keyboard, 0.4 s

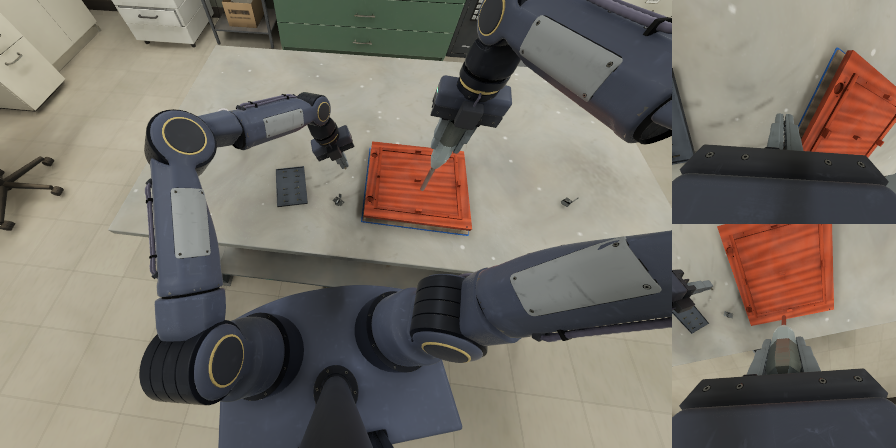R 223 384 377, -1 100 0, 97 1 -26, 34. L 24 626 533, 36 93 5, 92 -37 16, 2. Base. Camera 690, 0 89 45, 100 0 0

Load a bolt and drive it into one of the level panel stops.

R> x33 L> a1 r6 k8 q17 l13 x2
